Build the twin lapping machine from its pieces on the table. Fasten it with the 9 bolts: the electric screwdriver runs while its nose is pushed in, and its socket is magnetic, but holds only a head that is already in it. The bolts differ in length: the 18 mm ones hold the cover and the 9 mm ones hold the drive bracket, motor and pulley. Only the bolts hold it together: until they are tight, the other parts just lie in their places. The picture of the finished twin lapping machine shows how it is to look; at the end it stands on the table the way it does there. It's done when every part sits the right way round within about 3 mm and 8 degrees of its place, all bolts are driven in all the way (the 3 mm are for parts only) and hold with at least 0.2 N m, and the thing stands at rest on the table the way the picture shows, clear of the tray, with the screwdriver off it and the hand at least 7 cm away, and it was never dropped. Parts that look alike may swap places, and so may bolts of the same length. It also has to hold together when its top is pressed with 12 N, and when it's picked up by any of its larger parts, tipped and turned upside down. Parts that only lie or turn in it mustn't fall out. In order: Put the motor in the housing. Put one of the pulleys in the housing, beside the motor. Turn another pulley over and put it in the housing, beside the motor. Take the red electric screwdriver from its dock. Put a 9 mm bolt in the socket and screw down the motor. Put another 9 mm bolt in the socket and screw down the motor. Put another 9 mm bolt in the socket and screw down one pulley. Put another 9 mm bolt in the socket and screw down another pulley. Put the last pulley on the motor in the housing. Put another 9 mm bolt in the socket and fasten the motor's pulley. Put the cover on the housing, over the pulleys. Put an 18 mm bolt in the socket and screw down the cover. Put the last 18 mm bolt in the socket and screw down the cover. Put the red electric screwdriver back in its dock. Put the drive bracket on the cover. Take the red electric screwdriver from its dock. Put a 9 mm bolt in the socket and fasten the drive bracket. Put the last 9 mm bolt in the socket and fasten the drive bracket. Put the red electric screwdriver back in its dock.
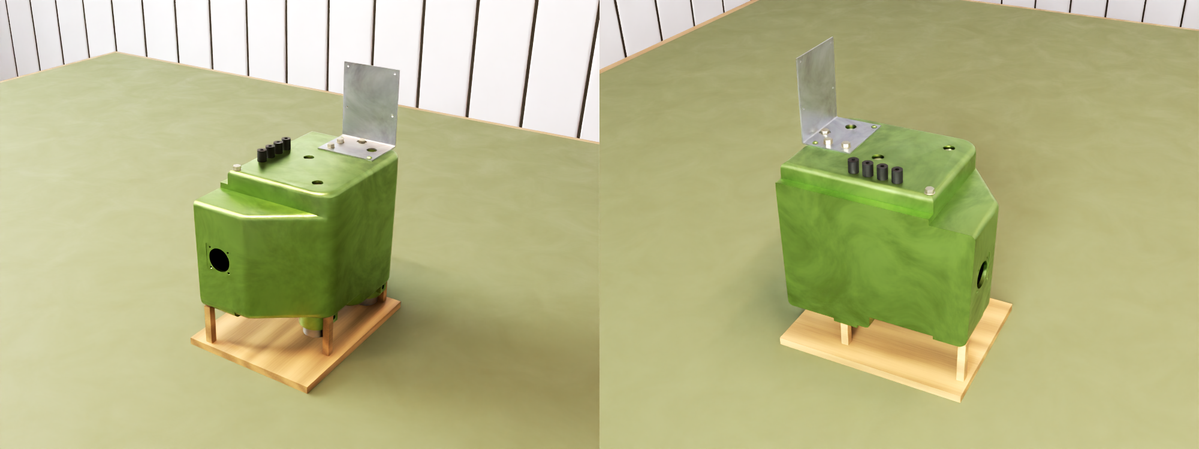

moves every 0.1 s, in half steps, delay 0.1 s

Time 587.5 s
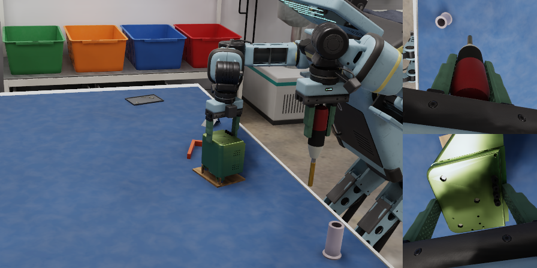C522 R525670661499600500583501556087e534620737 L572618547500600500405500470036e641597554

hold
hold
hold
hold
hold
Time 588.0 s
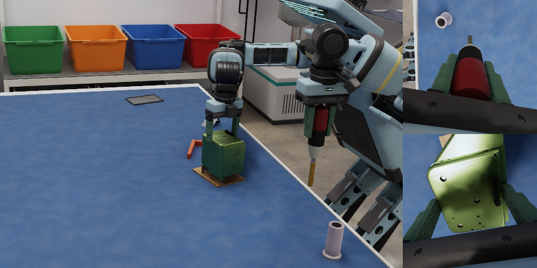C522 R525670661499600500583501556087e534620737 L572618547500600500405500470036e641597554

hold
hold
hold
hold
hold
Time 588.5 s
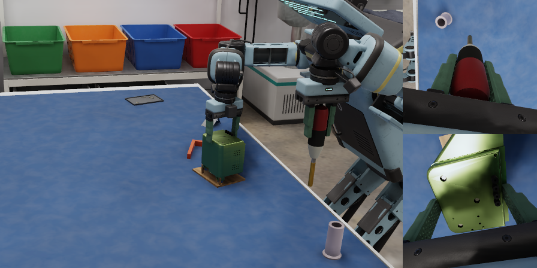C522 R525670661499600500583501556087e534620737 L572618547500600500405500470036e641597554

hold
hold
hold
hold
hold
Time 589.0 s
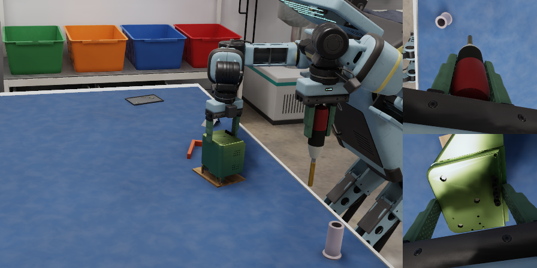C522 R525670661499600500583501556087e534620737 L572618547500600500405500470036e641597554

hold
hold
hold
hold
hold
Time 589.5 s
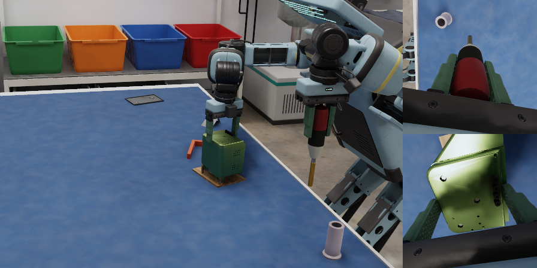C522 R525670661499600500583501556087e534620737 L572618547500600500405500470036e641597554

hold
hold
hold
hold
hold
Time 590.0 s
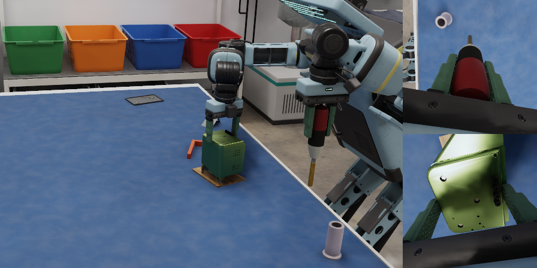C522 R525670661499600500583501556087e534620737 L572618547500600500405500470036e641597554

hold
hold
hold
hold
hold
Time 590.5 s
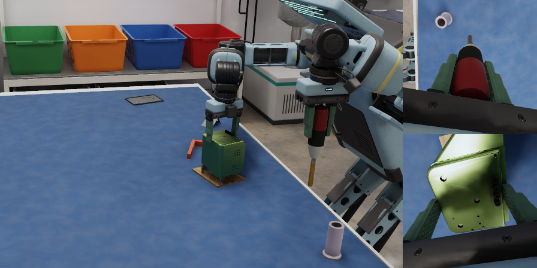C522 R525670661499600500583501556087e534620737 L572618547500600500405500470036e641597554

hold
hold
hold
hold
hold
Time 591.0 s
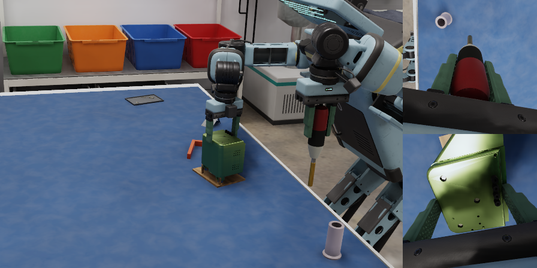C522 R525670661499600500583501556087e534620737 L572618547500600500405500470036e641597554

hold
hold
hold
R501500502500500500514
R501500502500500500511
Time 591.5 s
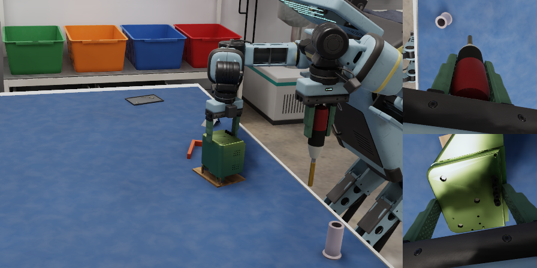C522 R525670661499600500583501556087e534620737 L572618547500600500405500470036e641597554

hold
hold
hold
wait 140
L500498503
R500494500 L497498512503500500500
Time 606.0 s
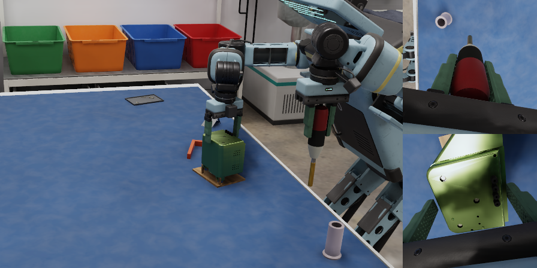C522 R525670661499600500583501556098e534620737 L572618547500600500405500470036e641597554

R500486500 L489500525507500503500
R501476502 L478502548512500503500
R497468507500500500497 L469504569516500506500
R490466520500496500507 L462508587520500508500
R483472534500492500490 L457510598526500508500
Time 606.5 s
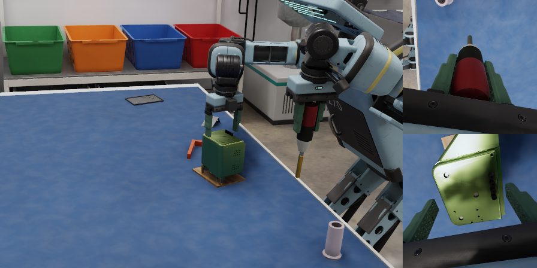C522 R525664662498600500583501556095e534618738 L567620559497599510405500469036e639597555

R473480552500488500493 L453506603527500510500e476500505
R465490567500484500485 L452504604527500510500
R458496579500480500500 L453504606526500508500
R454502587502478499486 L452506601526500508500
R453502588502478499500 L457504590524502510500e471504508
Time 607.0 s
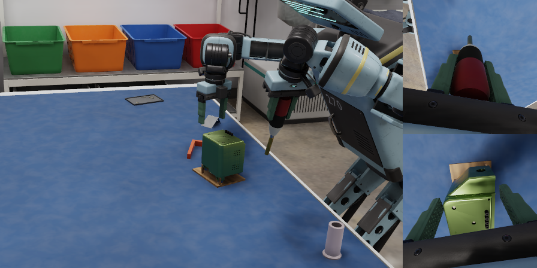C522 R516660679498600500573501568074e532616752 L554622588489593534405500470036e632599556

R454502587500480500492 L463504576522500506500
R454498587500480500500 L476502552515500504500
R453496588500478500492 L487500529510500503500
R454498590500478500500 L495498514
R457504588502478499492 L498498504501500502500
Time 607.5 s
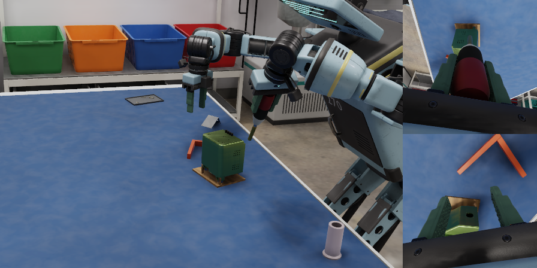C522 R503660704499600500558501582057e534617772 L547624603485587547405500470036e626601558

R459514584502480499500
R461526575500480500492
R464544566501478502500 L502498499
R468560558501478502492
R471574553500478500500
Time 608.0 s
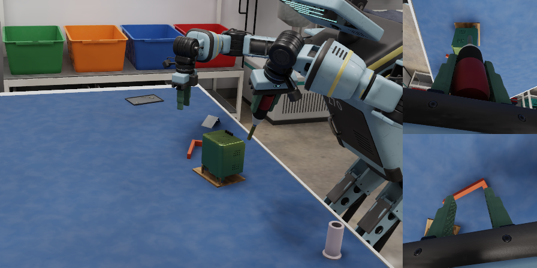C522 R492668725499600501540500592035e539620785 L547624603485587547405500470036e625601558

R472580547500480500493e508524519
R476572542500482500500
R482554533500484500500
R488538524501490502500
R493526515501494502500
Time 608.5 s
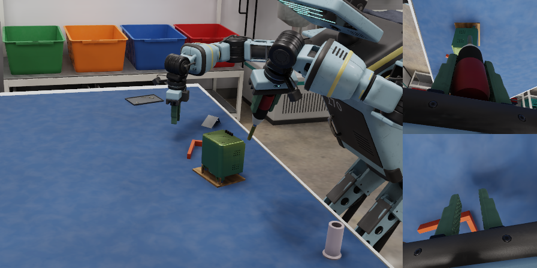C522 R486687736500600501523499597026e541627790 L547623603485587547405500470036e625601558

R497512507
hold
hold
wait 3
B500498500
B500495500
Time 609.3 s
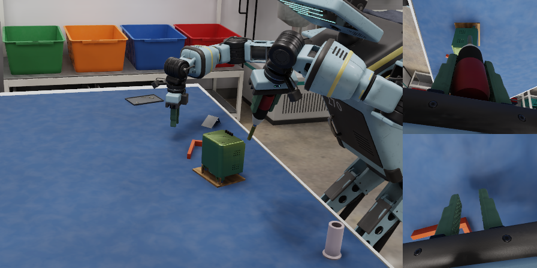C522 R485689738499600501521499598026e541628791 L547624603485587547405500470036e625601558

B500492500
B500490500
B500487500
B499485500
B499482500
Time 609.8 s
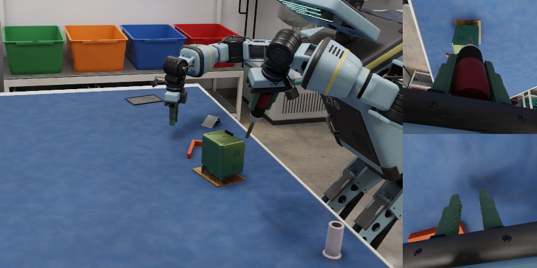C522 R484689742499600501521499598026e540628795 L545624607485587547405500470036e624601562

B500480500
B500477500
B500475500
B499473501
B499472501
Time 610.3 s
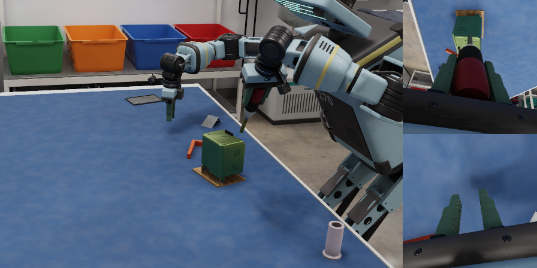C522 R480689753499600501521499598026e536628806 L542624618485587547405500470036e620601574

B499470500
B500468500
B500466500
B499465500
B499464500
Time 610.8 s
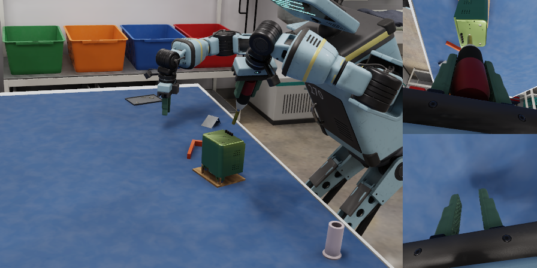C522 R476689767499600501521499598026e531628822 L538624633485587547405500470036e615601590

B499463500
B499462500
B500462501
B500461501
B499461500
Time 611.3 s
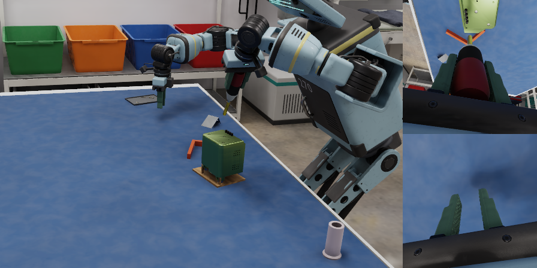C522 R469689789499600501521499598026e525628842 L531624655485587547405500470036e609601610

B499461500
B499461500
B499461500
B499462500
B500463501
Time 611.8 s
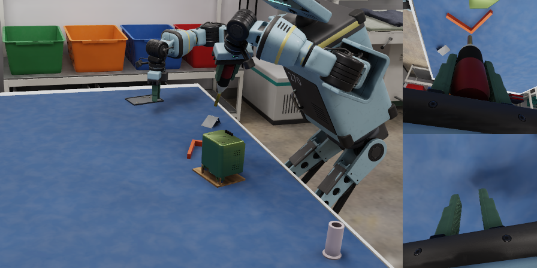C522 R462689810499600501521499598026e518628863 L524624675485587547405500470036e603601631

B500464501
B499465500
B499466500
B499468500
B500470500
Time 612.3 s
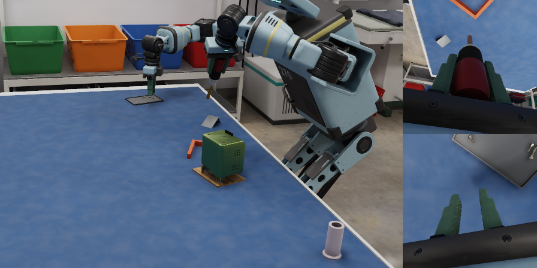C522 R456689829499600501521499598026e512628882 L518624694485587547405500469036e597601650

B500471500
B500473500
B499475500
B499477500
B500479500
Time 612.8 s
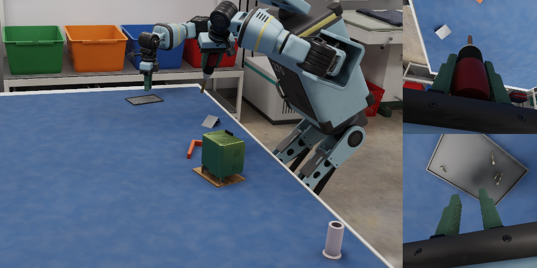C522 R451689844499600501521499598026e507628897 L514624709485587547405500469036e592601664

B500482500
B500485501
B500487501
B499489500
B499492500
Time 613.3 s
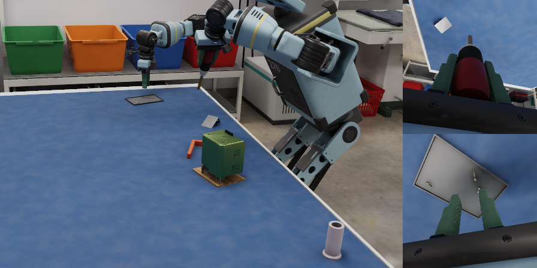C522 R448689852499600501521499598026e504628906 L511624718485587547405500469036e590601674

B500495500
hold
hold
hold
hold
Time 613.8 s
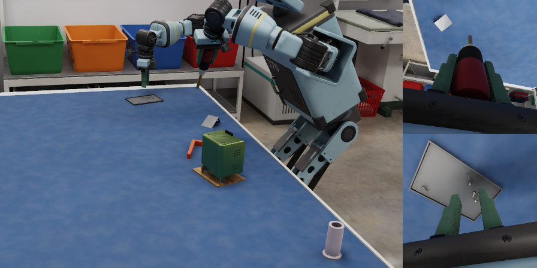C522 R448689855499600501521499598026e504628908 L510624720485587547405500469036e589601676

hold
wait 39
R500502500
R500508500 L500502503
R500514500 L498506504
R498520501 L496510505
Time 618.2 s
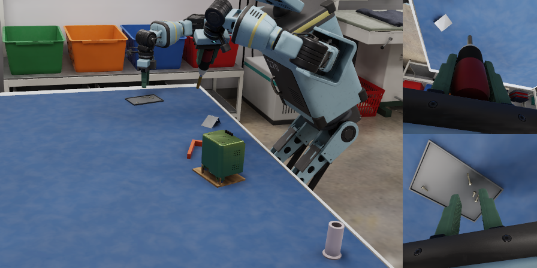C522 R448690855499600501521499598026e504629908 L510624721484587547405500469036e589601676

R498522501 L496510508
R500520500 L499510508
R500516500 L499506506
hold
L500498500
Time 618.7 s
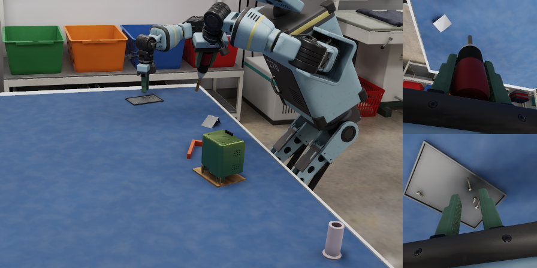C522 R448695855499600501521499598026e504631907 L509627722485587547405500469036e588602676

hold
hold
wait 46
R501504502500500500495
R503508500
R504516499500500500491
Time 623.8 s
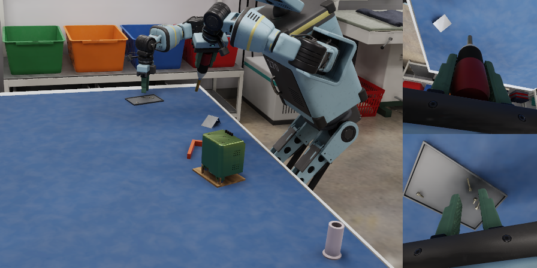C522 R448696855499600501521499598021e504631907 L509627722485587547405500469036e588602676

R504524499
R504526502
R501522502
R501516502
R501510502
